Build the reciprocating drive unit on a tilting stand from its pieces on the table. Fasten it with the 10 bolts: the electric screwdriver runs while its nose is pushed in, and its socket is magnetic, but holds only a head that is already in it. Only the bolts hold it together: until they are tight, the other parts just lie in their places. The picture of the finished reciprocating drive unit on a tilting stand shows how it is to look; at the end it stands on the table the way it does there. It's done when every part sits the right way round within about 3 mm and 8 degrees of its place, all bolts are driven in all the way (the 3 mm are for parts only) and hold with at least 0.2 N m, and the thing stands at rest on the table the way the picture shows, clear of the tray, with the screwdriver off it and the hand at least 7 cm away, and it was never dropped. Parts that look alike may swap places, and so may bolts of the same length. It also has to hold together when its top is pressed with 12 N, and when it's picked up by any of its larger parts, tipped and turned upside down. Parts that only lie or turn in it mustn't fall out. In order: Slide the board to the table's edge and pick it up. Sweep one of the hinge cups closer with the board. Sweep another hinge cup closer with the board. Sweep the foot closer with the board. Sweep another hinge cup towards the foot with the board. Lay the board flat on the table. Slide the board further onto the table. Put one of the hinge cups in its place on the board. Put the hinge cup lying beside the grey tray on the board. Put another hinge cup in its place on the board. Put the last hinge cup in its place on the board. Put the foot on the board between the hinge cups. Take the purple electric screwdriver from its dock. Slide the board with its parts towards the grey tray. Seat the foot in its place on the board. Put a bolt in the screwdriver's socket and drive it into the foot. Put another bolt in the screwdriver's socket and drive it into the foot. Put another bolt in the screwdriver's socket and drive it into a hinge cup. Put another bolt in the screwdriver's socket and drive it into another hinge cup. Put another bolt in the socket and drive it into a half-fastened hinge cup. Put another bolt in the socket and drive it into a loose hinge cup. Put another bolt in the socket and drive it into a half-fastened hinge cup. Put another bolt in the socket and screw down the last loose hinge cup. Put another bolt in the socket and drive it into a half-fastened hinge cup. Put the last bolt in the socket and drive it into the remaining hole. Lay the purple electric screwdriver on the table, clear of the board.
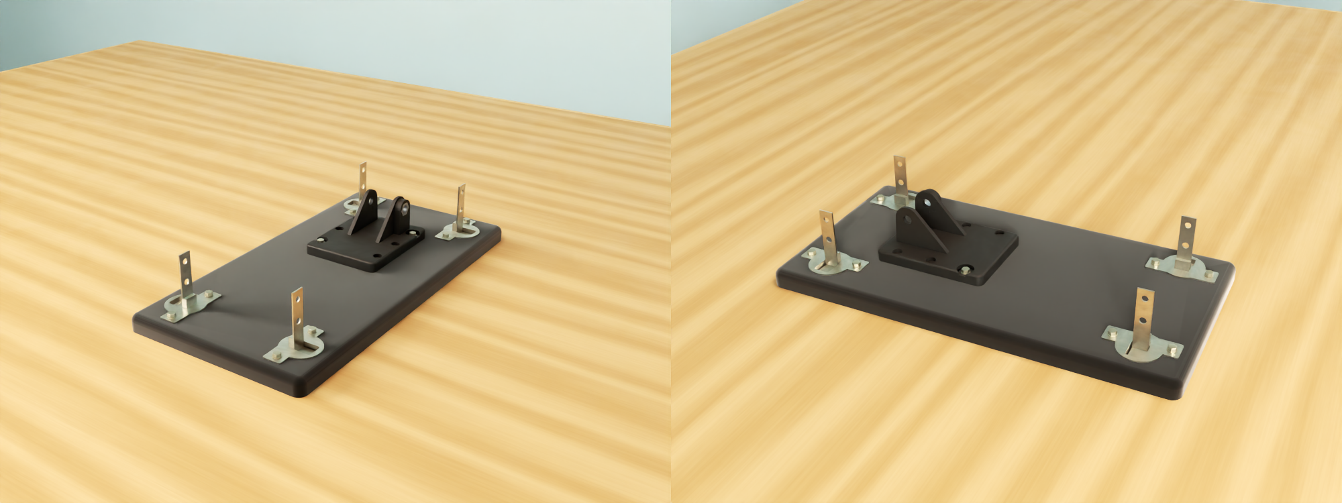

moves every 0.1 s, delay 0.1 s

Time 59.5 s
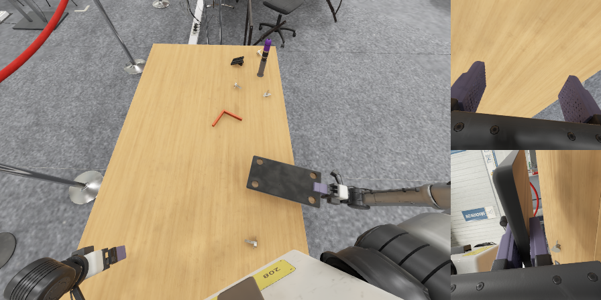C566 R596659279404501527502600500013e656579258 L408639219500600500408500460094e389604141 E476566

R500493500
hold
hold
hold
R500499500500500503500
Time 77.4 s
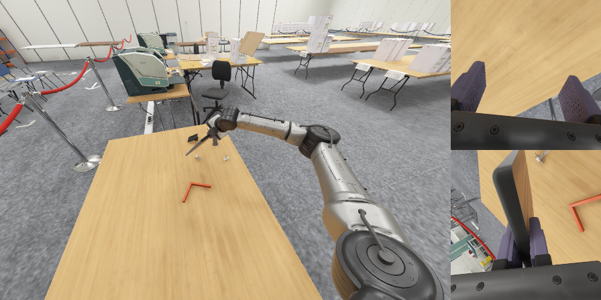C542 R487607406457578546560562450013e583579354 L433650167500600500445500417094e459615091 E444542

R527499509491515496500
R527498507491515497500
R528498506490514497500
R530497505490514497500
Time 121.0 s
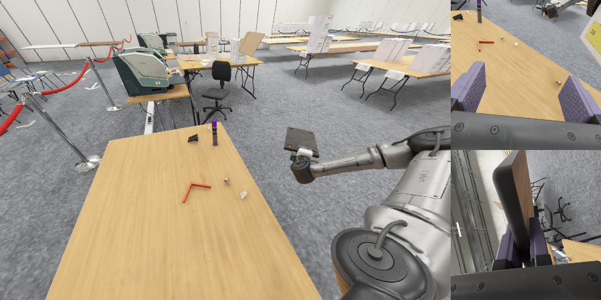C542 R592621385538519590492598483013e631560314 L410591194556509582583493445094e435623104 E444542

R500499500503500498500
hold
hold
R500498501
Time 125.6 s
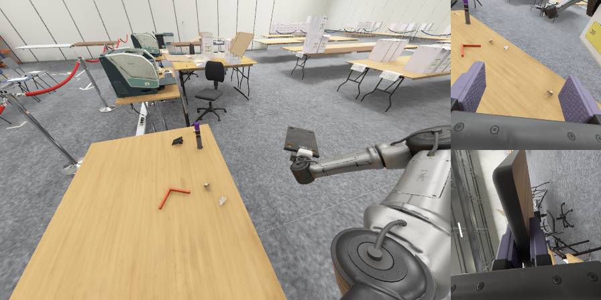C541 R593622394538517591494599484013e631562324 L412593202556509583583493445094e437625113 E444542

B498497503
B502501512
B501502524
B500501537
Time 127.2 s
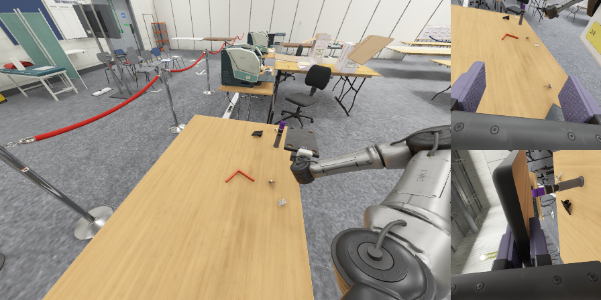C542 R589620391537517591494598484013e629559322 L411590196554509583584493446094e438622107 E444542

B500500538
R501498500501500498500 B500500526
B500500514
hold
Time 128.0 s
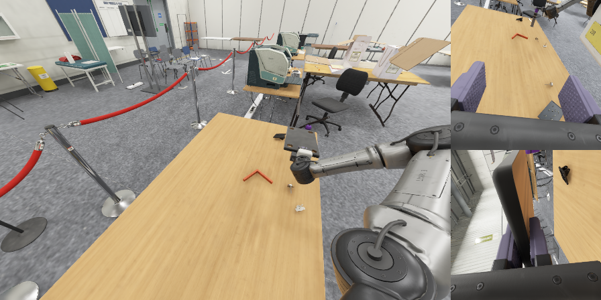C542 R597621386537517591494599484013e635561317 L416591193555509583583493445094e442624104 E444542

hold
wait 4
R500499500
R500501500 L500502500
R500506501e500507500 L500507500e500507500
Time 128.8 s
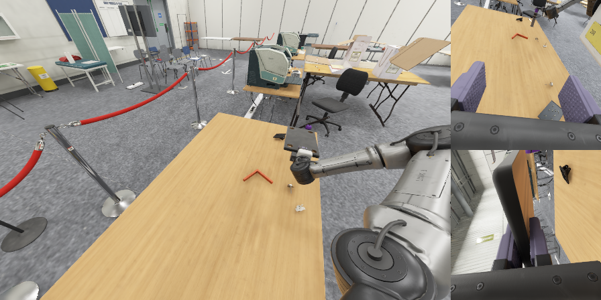C542 R597622386537517591494599484013e635561317 L416592193555509583583493445094e443624104 E444542

R500511501e501513499 L500513501e499513500
R501516500e501518499 L500517501e499518500
R501520500e500521499 L500521500e500522500
R500525501e500526500 L500526500e500527500
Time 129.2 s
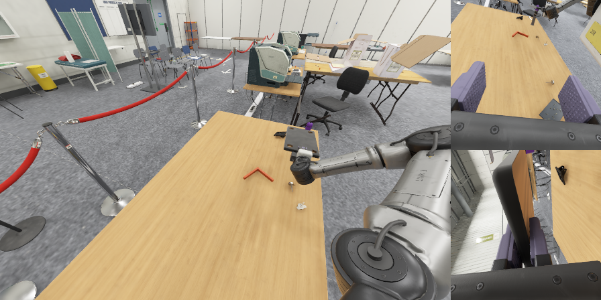C542 R594621388538517591494599484013e631559318 L410590197556509582583493444094e436622107 E444542

R500528501e500530500 L501530500e500531500
R500531501e500533499 L501532500e499534499
R500533500e500535499 L500535501e497536498
R500534500e499535499 L500536501e495538497
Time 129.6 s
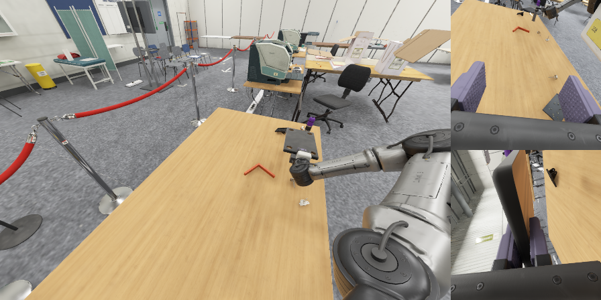C542 R591626388537517591494599484013e630563319 L410595196555509583583493445094e437626107 E444542

R500535500e498535498 L500536500e493541496
R500534501e498535498 L500535500e490541494
R499532501e498533497 L500533500e488541492
R499529500e498530497 L501531500e486541491
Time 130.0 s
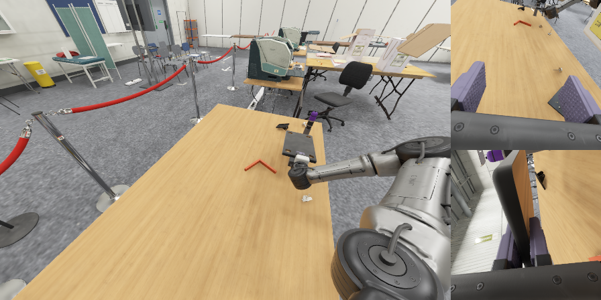C542 R595636388538517591494599484013e633576319 L413606196556509582583493444094e442636109 E444542

R500526500e498526497 L501528500e484539490
R501522501e498522497 L501523500e483535489
R501517501e497517497 L500518501e482531488
R500512500e497512497 L500513501e482526489
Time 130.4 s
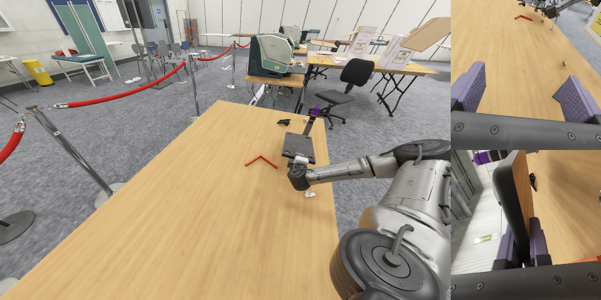C542 R593634387538517591494599484013e631573318 L411603195556509582583493445094e440633108 E444542

R500506500 L500508500e484520489
R500501501e497502497 Le486513490
Le489508492
Re496497501
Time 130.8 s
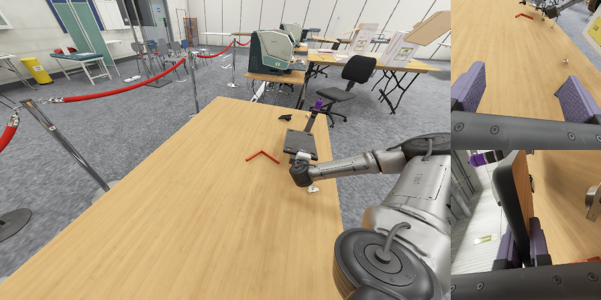C542 R590625387537517591494598484013e630565318 L410594194555510583584493446094e438626106 E444542

hold
hold
E498498
E481489
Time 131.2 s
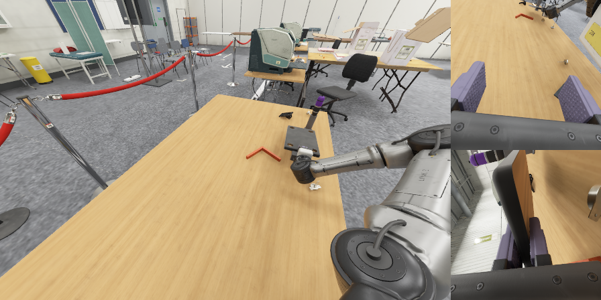C542 R593619388537517591494599484013e631559318 L412589195555509583583493445094e438623105 E444542

E453472
E425456
E412449
E422455
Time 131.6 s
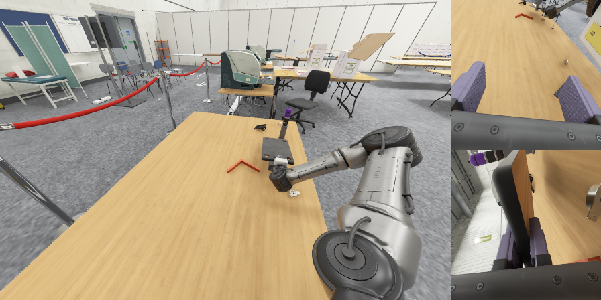C536 R569622399524517596496599483013e618562335 L419592182543509590590493458094e457625097 E429533

E449471
hold
hold
hold
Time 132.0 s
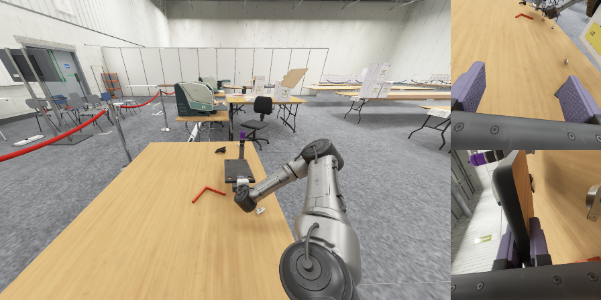C527 R518624412496517598501599483013e581563365 L434594161515509598599493485094e495627091 E419527

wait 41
R499498501502500499500
R498498500502499496500
R497497500502498493500
R496496500502498490500
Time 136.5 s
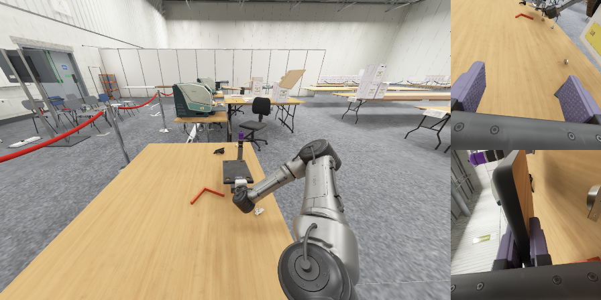C527 R515624412495517598504598483013e580563366 L435594161514509598599493486094e496627091 E419527

R495496500503498487500
R494496500503497485500
R494496500503497485500
R496495500503497485500
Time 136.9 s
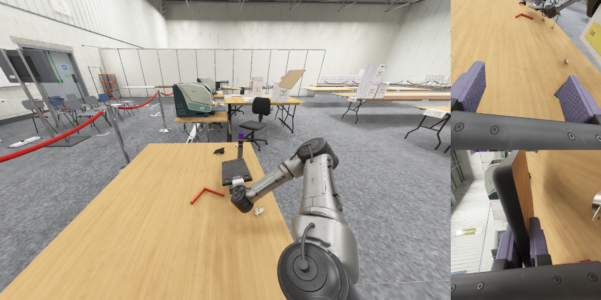C527 R513623412494517598526595485013e577562367 L435594161514509598599493486094e496627091 E419527

R497495500503497485500
R498495500502497484500
R499494500502497484500
R501494501503497485500
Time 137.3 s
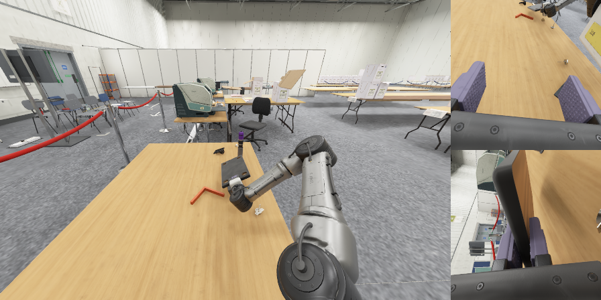C527 R511621411494518598548587487013e576559367 L435594161514509598599493486094e496627091 E419527

R502494501503497485500
R502494501503498484500
R501494501503498484500
R501495502503497485500e500496499
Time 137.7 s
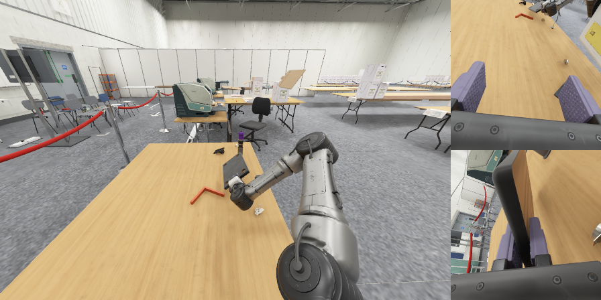C527 R512619412494517598568573491013e575556366 L435594161514509598599493486094e496627091 E419527

R501495502503497485500
R502495502503498485500
R502495502503498485500
R502495502503497484500
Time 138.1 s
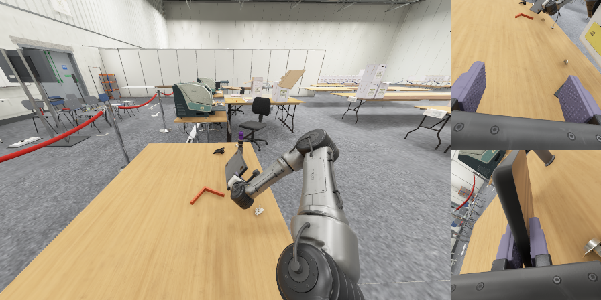C527 R513618412494518598583555495013e575553366 L435594161514509598599493486094e496627091 E419527

R502496502503497484500
R500496503503497485500
R498497503503498485500
R498498503503498485500
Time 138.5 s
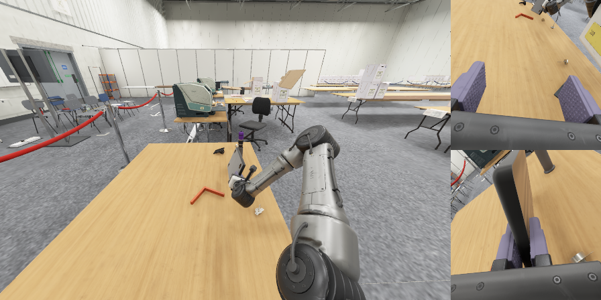C527 R513617413493517598594534500013e573550366 L435594161514509598599493486094e496627091 E419527

R497498503503497485500
R496498503503497485500
R496497504503498486500
R497498503502498488500e498499502
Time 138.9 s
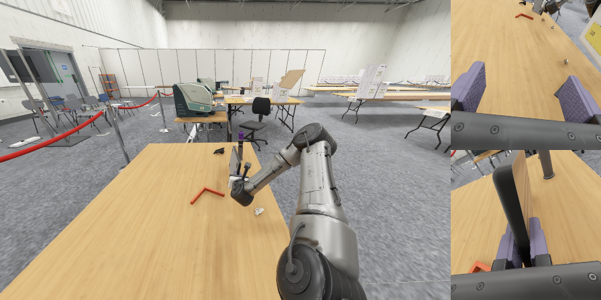C527 R512617414493517598599514504013e571549366 L435594161514509598599493486094e496627091 E419527

R498498503502498491500
R499498502502499495500
R500499501502500498500
hold
